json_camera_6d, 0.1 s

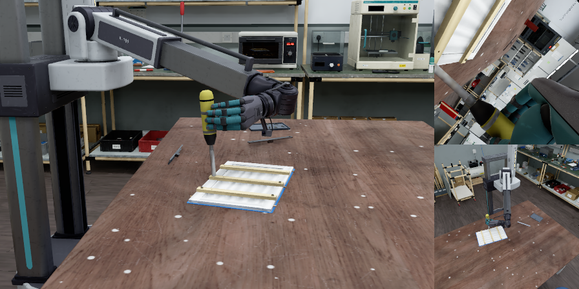R -15 -54 1168, -100 9 -2, 4 31 -95, 28, tips 16 22 122, 22 65 123, 4 64 123, -13 63 121, -27 59 108. Base. Camera 1165, 0 -97 -26
{"arm": {"position": [-0.015, -0.054, 1.168], "rotation": [0.080, 0.947, 0.310, 0.045, 0.308, -0.950], "gripper": 0.028, "thumb": [0.016, 0.022, 0.122], "index": [0.022, 0.065, 0.123], "middle": [0.004, 0.064, 0.123], "ring": [-0.013, 0.063, 0.121], "little": [-0.027, 0.059, 0.108]}, "base": [0.000, 0.000, 0.000]}

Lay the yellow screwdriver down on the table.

{"arm": {"position": [-0.034, -0.053, 1.166], "rotation": [0.215, 0.927, 0.307, 0.051, 0.304, -0.951], "gripper": 0.012, "thumb": [0.017, 0.051, 0.112], "index": [0.021, 0.049, 0.119], "middle": [0.004, 0.055, 0.120], "ring": [-0.012, 0.058, 0.119], "little": [-0.027, 0.059, 0.108]}, "base": [0.000, 0.000, 0.000]}
